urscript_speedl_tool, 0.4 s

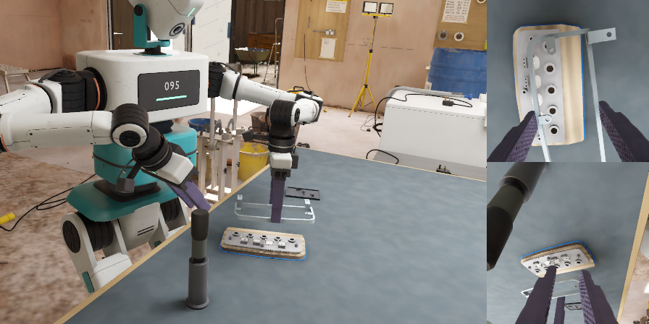R -75 393 842, 42 77 48, -75 0 66, 32. L 112 477 1013, 0 100 1, 2 -1 100, 82. Base. Camera 566, 2 33 95, 100 -6 0

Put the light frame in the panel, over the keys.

speedl(in_tool([0.000, 0.000, 0.000, 0.00, 0.00, 0.00]), a=5) # right
rq_move(191) # right
speedl(in_tool([0.053, -0.096, 0.074, 0.01, 0.00, 0.22]), a=5) # left
rq_move(112) # left
set_base([0.000, 0.000, 0.000])
